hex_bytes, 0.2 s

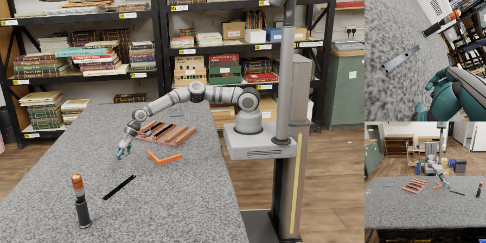R -319 675 1299, -23 97 7, -49 -5 -87, 17, tips 14 19 91, 14 60 92, 5 37 62. Base. Camera 743, -2 36 93, 100 6 0

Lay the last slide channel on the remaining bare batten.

800800800800800800C8B800800800800800800800800800800A7A7FA
